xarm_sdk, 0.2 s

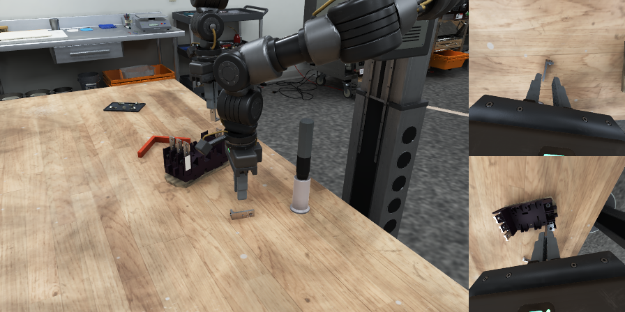R 505 -41 191, -2 4 -100, -90 -44 0, 4. L 551 239 76, -3 -5 -100, -21 -98 5, 22. Base. Camera 878 925 540, -37 -82 -44, -91 42 -1
right.set_servo_cartesian([504.9, -41.3, 190.6, 179.9, 2.4, -63.6])
right.set_gripper_position(30)
left.set_servo_cartesian([551.0, 239.2, 76.1, 176.9, 0.9, -12.3])
left.set_gripper_position(172)
base.move(0.0, 0.0, 0.0)

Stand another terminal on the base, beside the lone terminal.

right.set_servo_cartesian([505.0, -48.2, 174.1, 180.2, -0.2, -65.5])
right.set_gripper_position(0)
left.set_servo_cartesian([551.3, 240.9, 62.5, 179.9, 0.2, -10.2])
